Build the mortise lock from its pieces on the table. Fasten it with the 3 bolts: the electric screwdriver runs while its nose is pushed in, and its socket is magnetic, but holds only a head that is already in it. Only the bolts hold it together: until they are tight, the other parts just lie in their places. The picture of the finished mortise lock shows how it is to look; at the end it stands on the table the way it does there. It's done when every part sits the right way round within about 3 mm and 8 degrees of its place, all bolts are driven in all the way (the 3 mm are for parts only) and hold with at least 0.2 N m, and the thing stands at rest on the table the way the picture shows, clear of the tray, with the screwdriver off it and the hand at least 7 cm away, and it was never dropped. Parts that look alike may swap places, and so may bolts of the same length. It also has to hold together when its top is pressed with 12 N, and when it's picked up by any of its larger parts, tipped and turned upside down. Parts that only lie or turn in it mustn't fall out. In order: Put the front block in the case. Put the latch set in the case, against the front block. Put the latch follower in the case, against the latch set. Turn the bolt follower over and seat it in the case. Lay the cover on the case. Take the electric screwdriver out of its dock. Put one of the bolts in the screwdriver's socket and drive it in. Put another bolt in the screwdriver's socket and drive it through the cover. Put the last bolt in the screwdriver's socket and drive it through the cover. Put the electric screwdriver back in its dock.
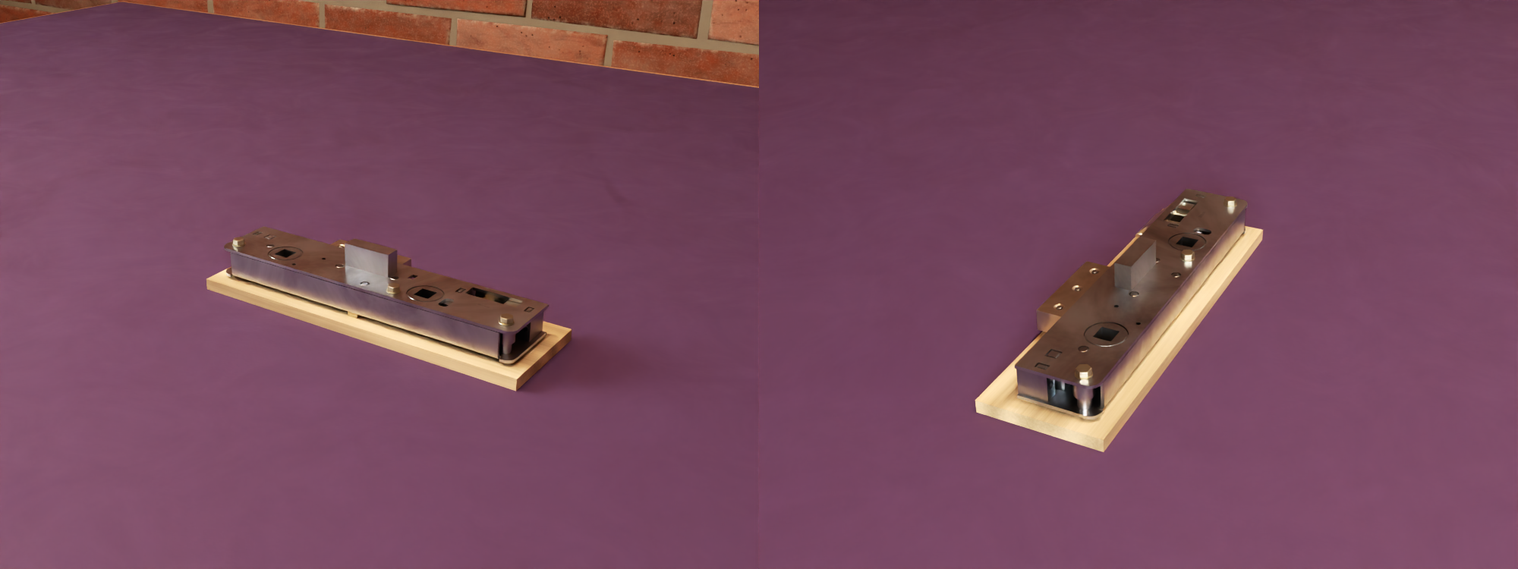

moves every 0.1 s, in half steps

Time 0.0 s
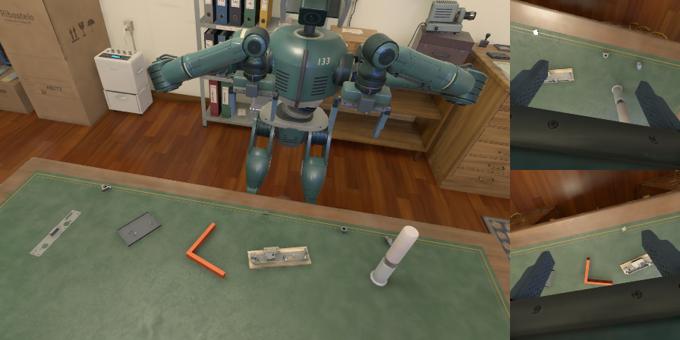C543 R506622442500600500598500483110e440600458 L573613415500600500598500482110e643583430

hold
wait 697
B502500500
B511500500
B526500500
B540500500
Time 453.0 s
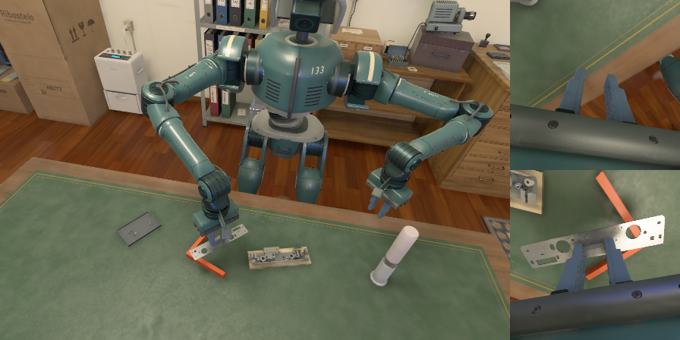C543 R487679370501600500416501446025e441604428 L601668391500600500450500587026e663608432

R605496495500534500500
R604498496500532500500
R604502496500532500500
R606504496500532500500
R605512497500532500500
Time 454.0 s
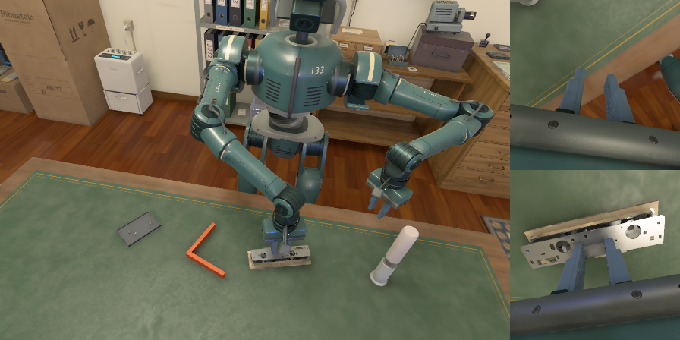C543 R529689368501600500401501488025e475612416 L601668391500600500450500587026e663608432

R500512500
hold
hold
R500500500
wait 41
R500500500
R500502500498500501500
R500504500
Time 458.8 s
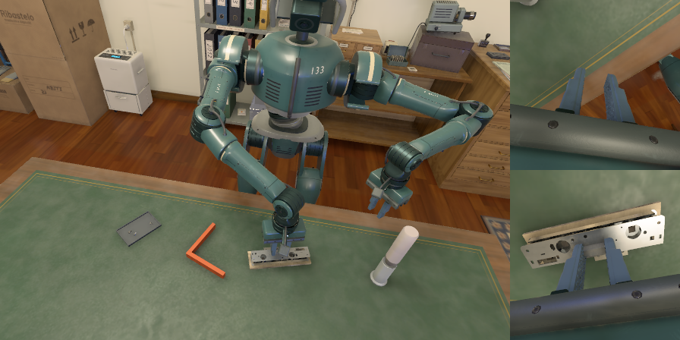C543 R529690368500600500401500488025e475613416 L601668391500600500450500587026e663608432

R500504500497500500500e499494498
hold
R500500500
R500502500
hold
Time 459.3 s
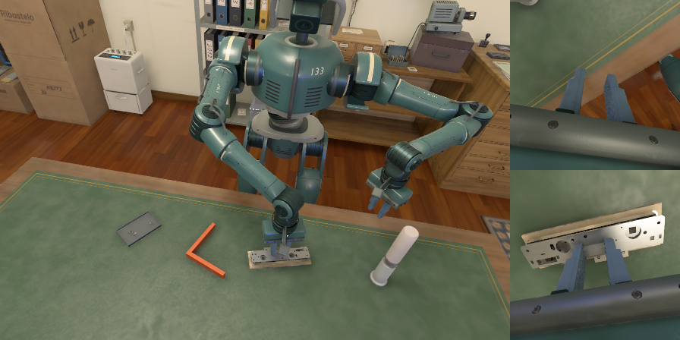C543 R529691368501600498401500488025e475612416 L601668391500600500450500587026e663609432

R500502500
R501502502
R501504502
hold
R500500500
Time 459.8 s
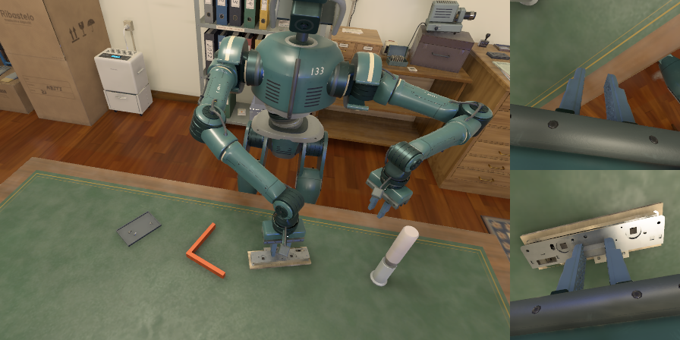C543 R529691368500600498401500488025e475613416 L601668391500600500450500587026e663609432

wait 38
R499500498499498498500
hold
hold
hold
hold
R500500500501502502500
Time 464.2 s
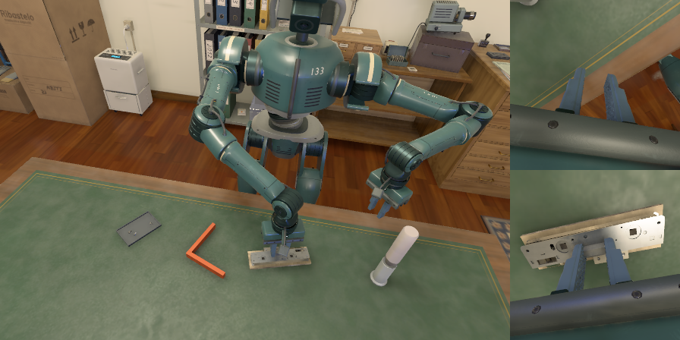C543 R529691368501600498401501487025e475613416 L601668391500600500450500587026e663609432

hold
R500502500500500500500
R498500501
R498500501500498500500
hold
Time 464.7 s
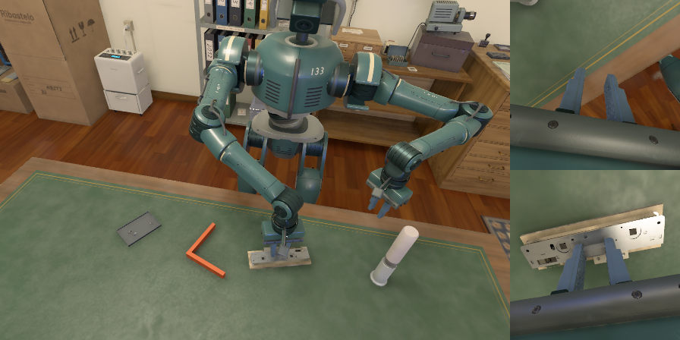C543 R529691368501600498401501487025e475613416 L601668391500600500450500587026e663609432

R499500498500502500500
hold
R502500499500500500500
hold
R503500500500498500500
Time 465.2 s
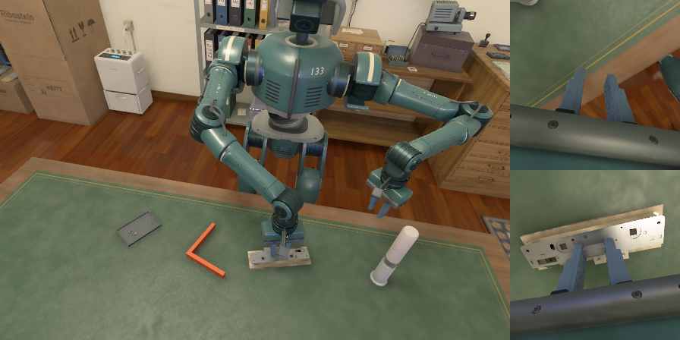C543 R529691368501600498401501487025e475613416 L601668391500600500450500587026e663609432

R501500502
R500500503500500500500
hold
R498500501
R500500500
R502502499
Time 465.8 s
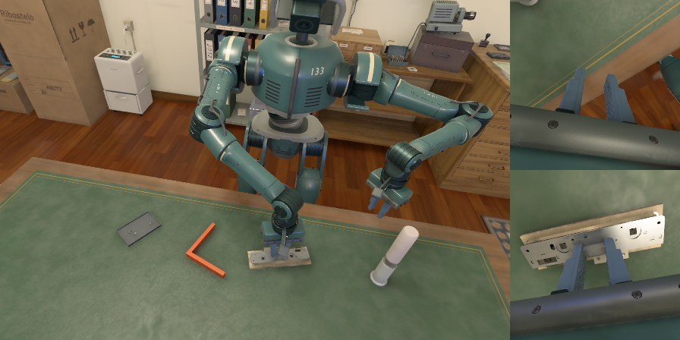C543 R529692368501600498401501487025e475613416 L601668391500600500450500587026e663609432

hold
R500502500
R500502500
R500504500
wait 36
R500504500500500500514
R500504500500500500510
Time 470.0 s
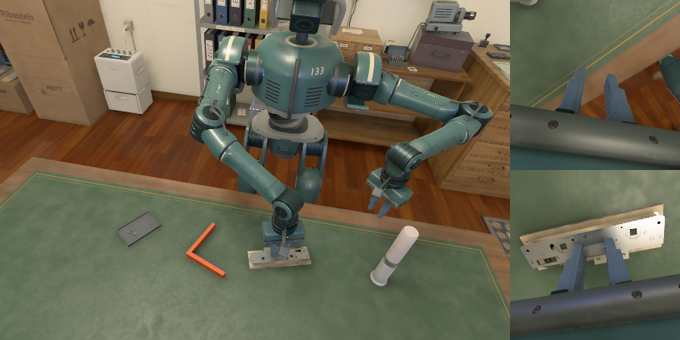C543 R529692368501600498401500487025e475613416 L601668391500600500450500587026e663609432

hold
hold
hold
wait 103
L500500500500500500539
R500494500 L501494492
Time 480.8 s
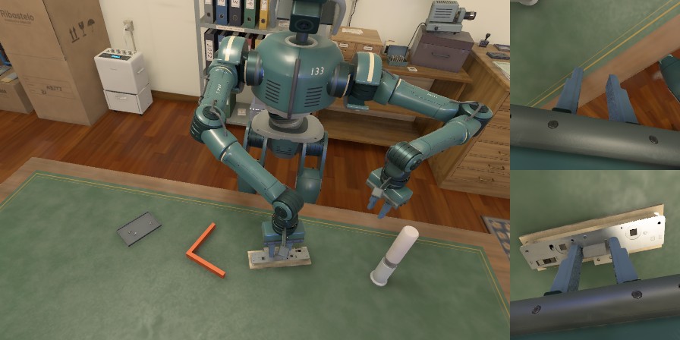C543 R529692368500600498401500487035e475613416 L601668391500600500450500587035e663609432

R499486498 L500486483500498500500
R499474498 L499474471500496500500
R497466500500500500521 L500466466500494500500
R472456506499496498500 L500466463500494500500
R439450515499494498500 L502466462
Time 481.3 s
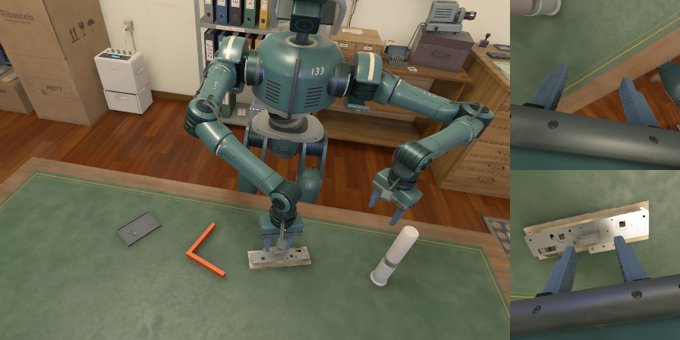C543 R525683369501600498401501485052e472609416 L601661383500600500447500585065e661608429

R415460520497492500500 L499466461500496500500
R408476523497490500500 L499466461500494500500
R403490524499490498500 L502466462499494498500
R401494523499490498500 L502464462499494498500
R399498525497490500500 L500464463500496500500
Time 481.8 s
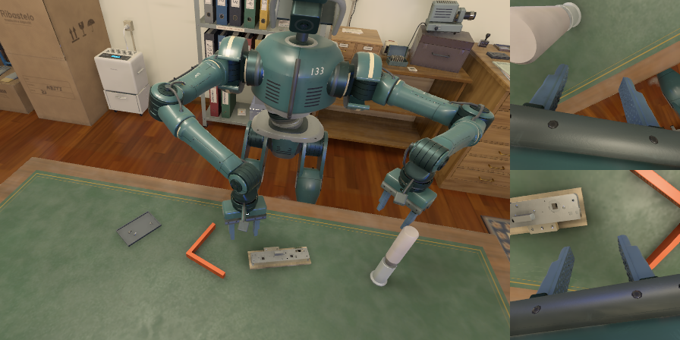C543 R500678375502600495403501477056e447603425 L601651373500600500443500582065e657606423

R397498526497488500500 L502466462500496500500
R399500525499488498500 L500466460498494501500
R402504525499490498500e431494558 L500464460498494501500
R400508526497490500500 L502464462500494500500e479482478
R399508527497490500500 L502464462499496498500
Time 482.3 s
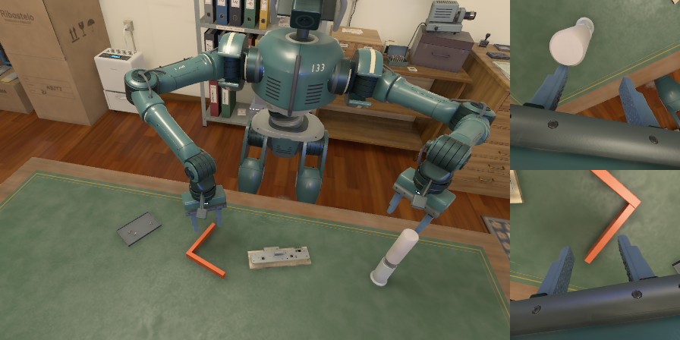C543 R473679381504600492406501467056e428601440 L601642362499600500439500579065e652601417

R400512526497490500500 L503468463499496498500
R402506522496490498500 L502464462497496500500
R401506523496490498500 L500472470500496500500
R397504526497490500500 L501480477500496500500
R397504526497490500500 L501490487
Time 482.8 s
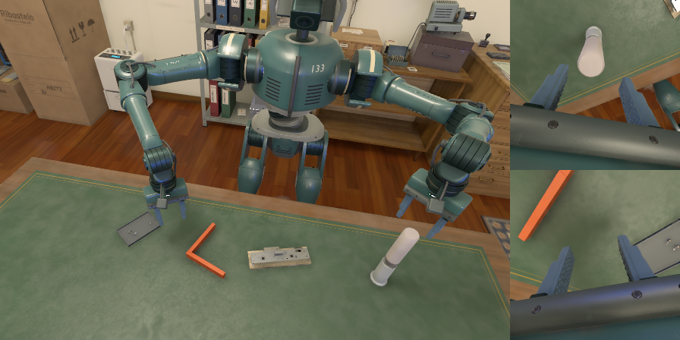C543 R446681388506599490409501458056e415603458 L602635355500600500436500577065e646599413

R398506523497490500500
R398510523497490500500 L500500500
R402512522497490500500
R419512518497492500500
R439508512497494500500
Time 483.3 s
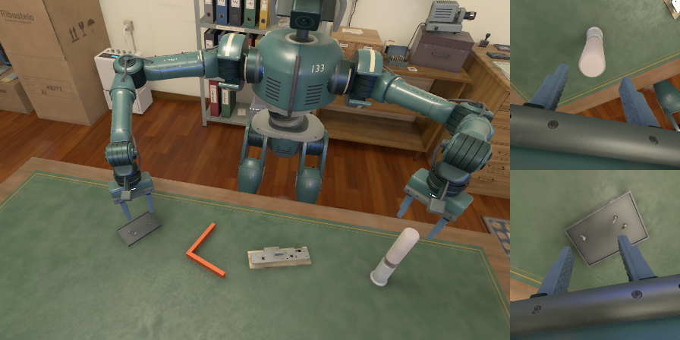C543 R422683393508599487413501451056e410605471 L602635354500600499436500577065e646599412

R466504508498496501500
hold
hold
R502500499
hold
hold
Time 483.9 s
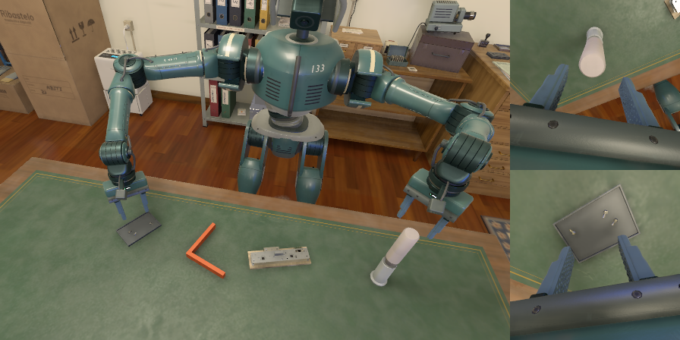C543 R419684394507599487414500450056e410605472 L602635354500600499436500577065e646599412

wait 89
L500504497
L499514496
L498528494503500500500
L498538491
L500548493503500500500
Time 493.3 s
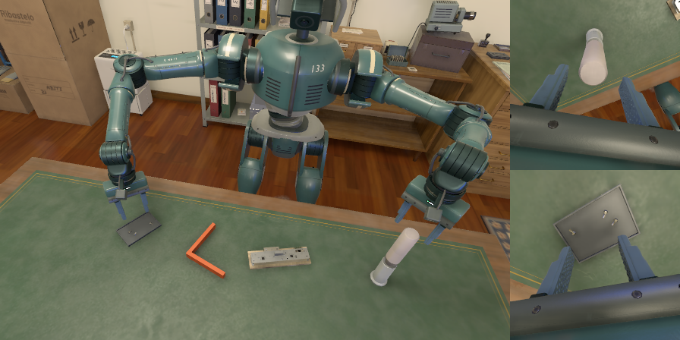C543 R419684394507599487414500450056e410605472 L601640353500600501436499577065e645601412

L500558497
L500562500
L500562500
L500554500
L501540502
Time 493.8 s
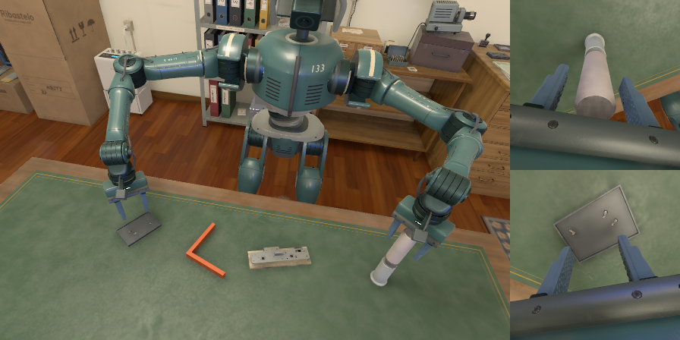C543 R419684394507599487414500450056e410605472 L601655353500600501436499577065e645607412

L501524502
L500512500
L498506501
hold
hold
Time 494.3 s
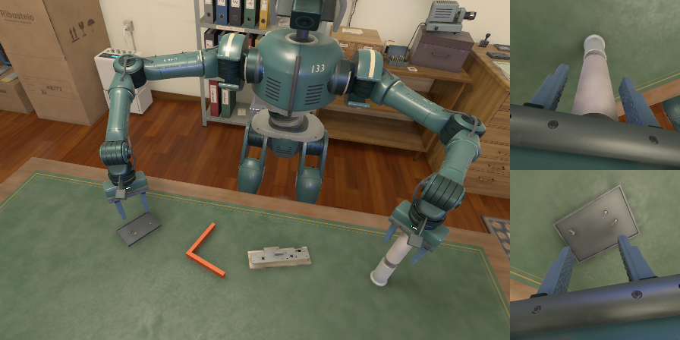C543 R419684394507599487414500450056e410605472 L601659353500600501436499577065e646608413

L500500500
L500500500500500500460
L500500500500500500460
L500500500500500500460
L500500500500500500460
L500500500500500500460
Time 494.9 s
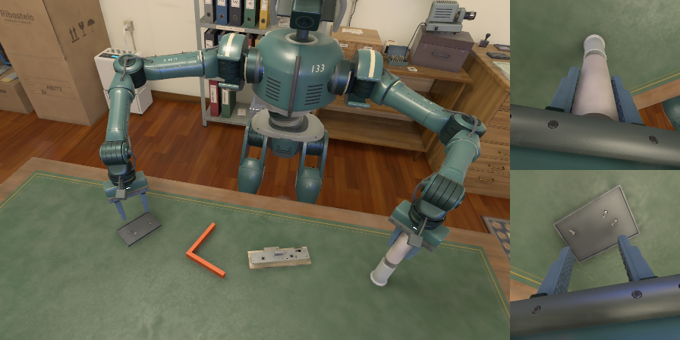C543 R419684394507599487414500450056e410605472 L601659353499600502436498577038e646608413

L502500499500500500490
L502500499500500500490
L502500499500500500490
hold
hold
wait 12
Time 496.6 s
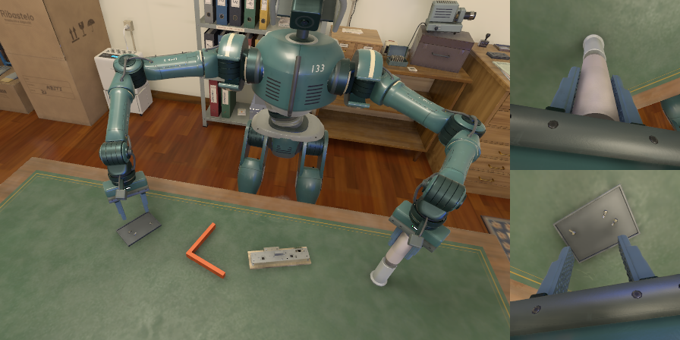C543 R419684394507599487414500450056e410605472 L601659353499600502436498577038e646608413

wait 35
R500500500500500500460
R498504497506508501460
R492508493511520502460
R487516485518536504464 L502500499499500498500
R481522481525548507500
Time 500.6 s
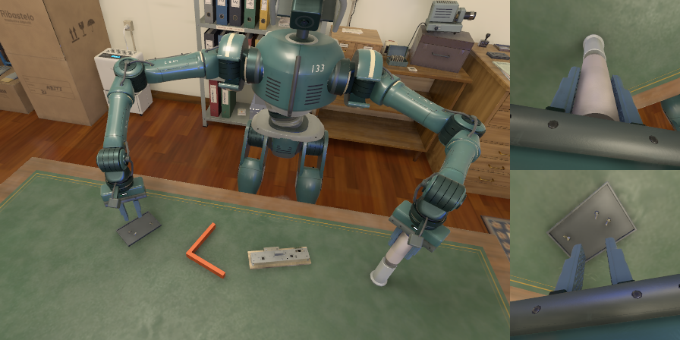C543 R417686392504600496406502467022e411606467 L601659353499600502436498577038e646608413

R481530481524548509500
R484534485520542510500
R491530492512526506500
R498522497
R500514500
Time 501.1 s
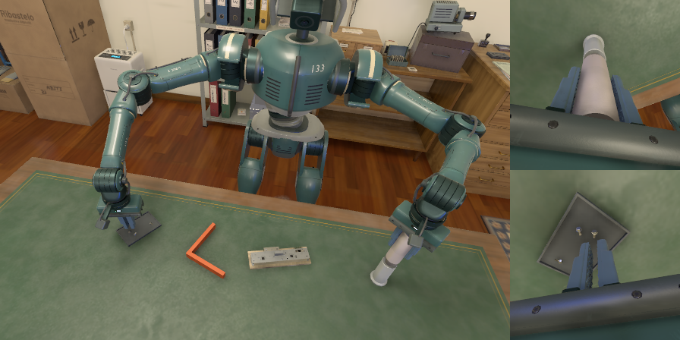C543 R415693389500600508400500492008e417610455 L601659353499600502436498577038e646608413

hold
hold
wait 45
R500500500500502500500
R500502500500504500500
R500504500500504500500
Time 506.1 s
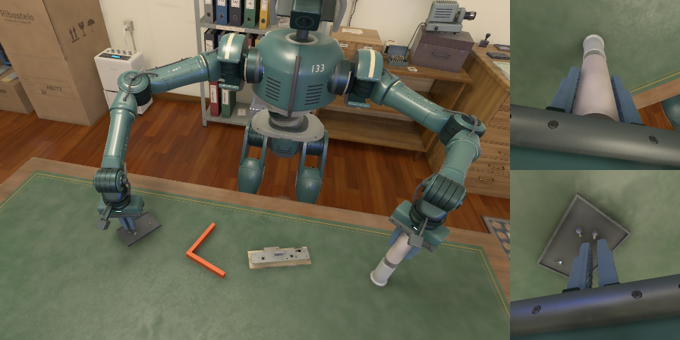C543 R414694389500600508400500493008e417610455 L601659353499600502436498577038e646608413

R500506500500506500500
R499506498500506500500
R500506500500506500500
R500506500500504500500
hold
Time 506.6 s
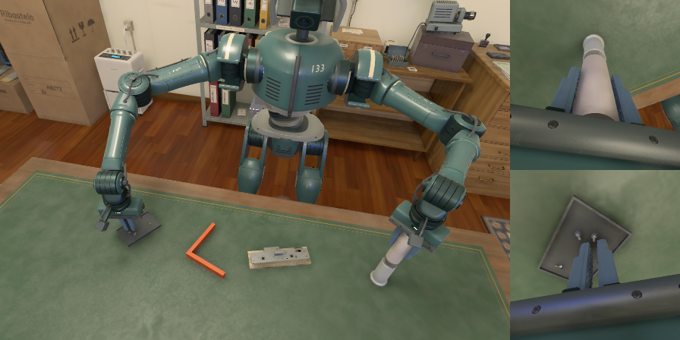C543 R414695389500600508400500498008e418611454 L601659353499600502436498577038e646608413

R500504500
hold
R500504500
hold
R500504500
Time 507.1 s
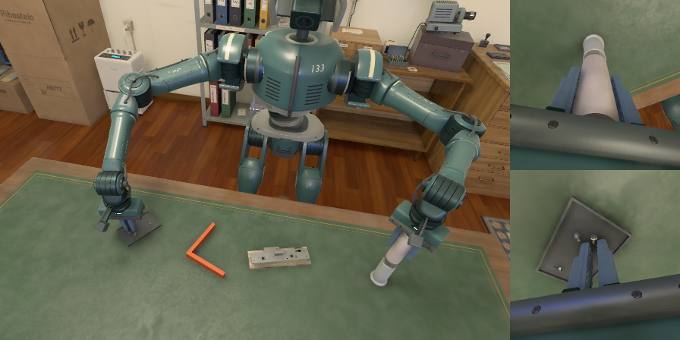C543 R414696389500600508400500498008e418611454 L601659353499600502436498577038e646608413

hold
R500504500
hold
R500504500
hold
R500500500 L500500500500500500500
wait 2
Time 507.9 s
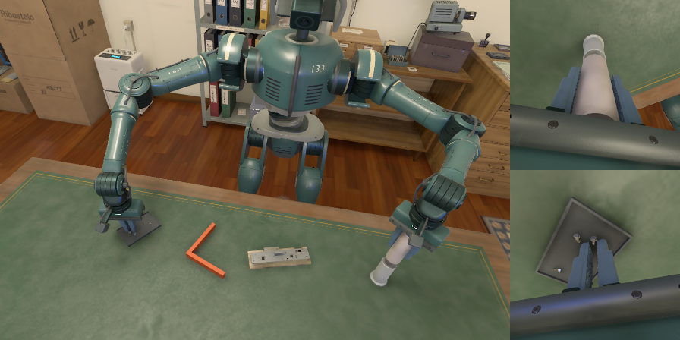C543 R414697389500600508400500498008e418611454 L601659353499600502436498577038e646608413

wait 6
R500500500500500500503
R502500499500500500503
R500500500500500500497
R500500500
hold
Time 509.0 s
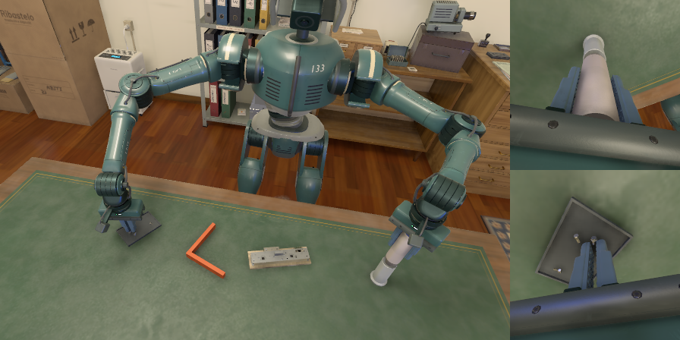C543 R414697389500600508400500498003e418611454 L601659353499600502436498577038e646608413

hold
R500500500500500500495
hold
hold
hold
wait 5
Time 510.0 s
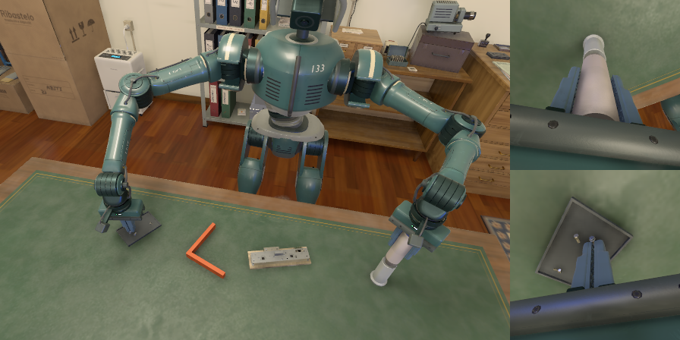C543 R414697389500600508400500498001e418612454 L601659353499600502436498577038e646608413

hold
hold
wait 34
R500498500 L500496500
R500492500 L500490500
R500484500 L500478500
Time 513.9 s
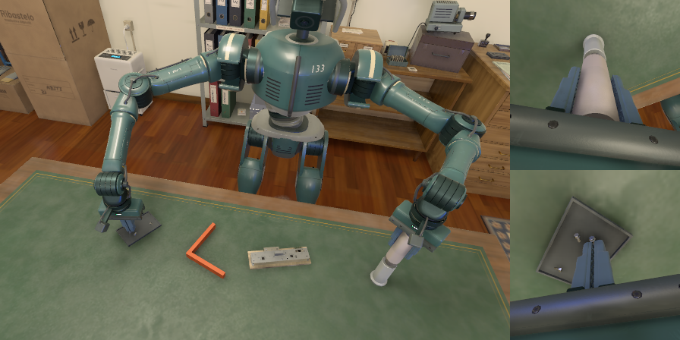C543 R414696389500600508400500498002e418611454 L601658353499600502436498577038e646608413

R500476500 L499464498
R510468500499498496500 L499458498
R527462500498492491500 L500456500
R548462497495484484500 L502458499
R565470497493476478500 L502462499
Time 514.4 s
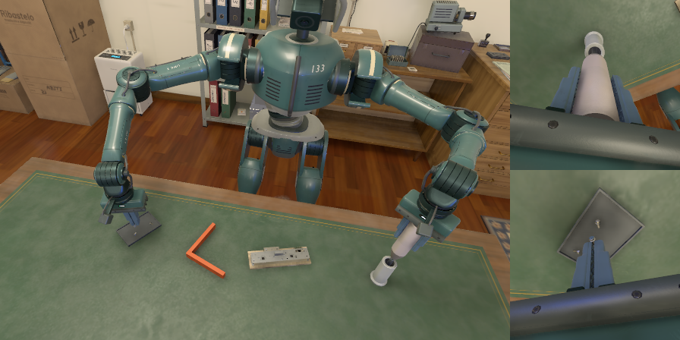C543 R422687389508600506401508490001e416608457 L602648353499600502436498577038e645605412

R575480497494474475500 L500464500
R579486496491474474500 L498464501
R581488495490474473500 L500462500
R582492497487472472500 L502460499
R582494497485472473500 L502462499
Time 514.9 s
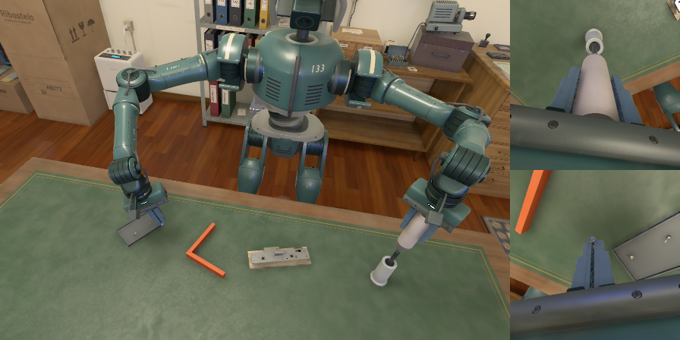C543 R443684388530595501411528464001e415609458 L602639353499600502436498577038e645601411

R580496498484474475500 L499462498
R579494496484476475500 L491462502
R579496496484476475500e503510498 L481462504500498500500
R579496496481476474500 L461470514500496500500e488472494
R579496496479476475500 L433480527500494500500
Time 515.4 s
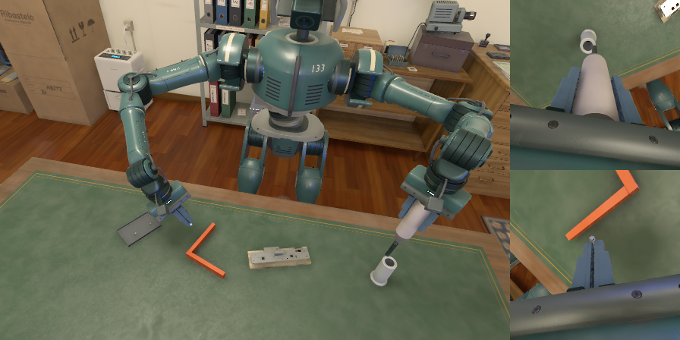C543 R464683387551586496430539440001e416613458 L596631354499600502435498576038e642596410

R578496498479476475500 L414488536499492498500
R579498496477478475500 L407494539499490498500
R581500495475480476500 L405496540500490500500
R579498496475480476500 L404498541500492500500e459488478
R576498496475480476500 L401498541498492501500e456472480
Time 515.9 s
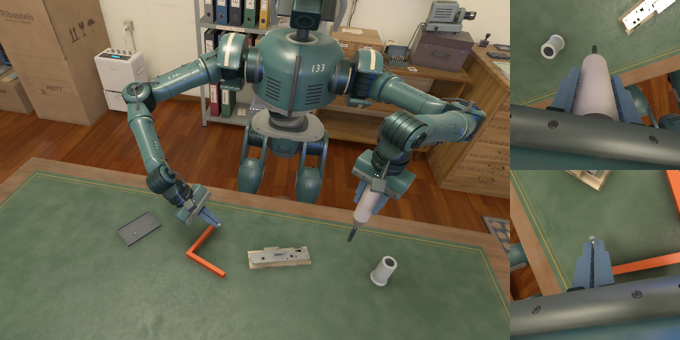C543 R485682386569571491453536420001e418620457 L571630365500600501429499570038e633594404

R576500496473482477500 L404500541498492501500
R576500496472482479500 L405500540500490500500
R579498496472484479500 L406500537500490500500
R579498496472486479500 L403502534500490500500e431488481
R578500498469486478500e523540491 L403502534500492500500
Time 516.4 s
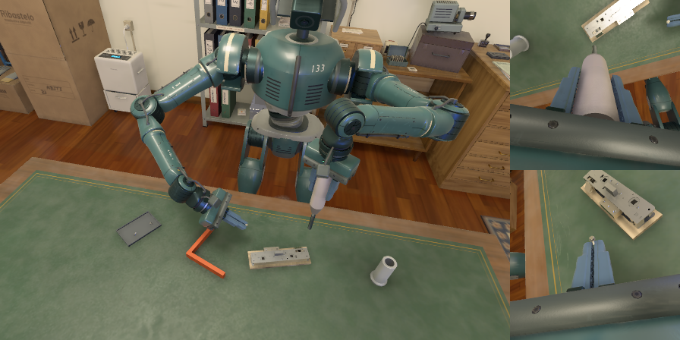C543 R506682385583554487472521406001e423630455 L546631375500600501423499564038e617590399

R576500496469486478500 L404502538500492500500
R575502497467488479500 L408504540498492501500
R566502499471492481500 L420508536498492501500
R553500498478494487500 L435512530500494500500
R533500498487496492500 L455514520500496500500
